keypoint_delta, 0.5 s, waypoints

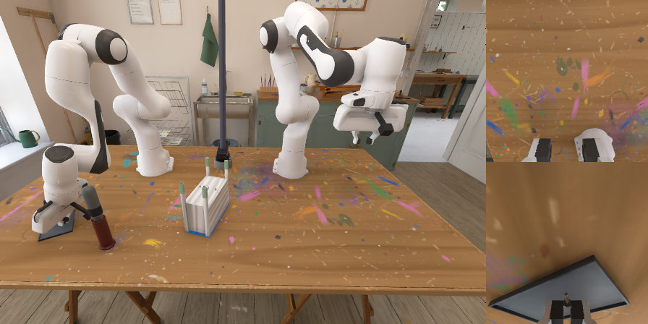R -630 559 625, -31 95 3, -9 0 -100, 6. L 387 261 674, 0 100 -1, -100 0 1, 27. Camera 591, 1 45 89, 100 -1 0

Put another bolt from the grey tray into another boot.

R515378503500501496499501508 L500500500
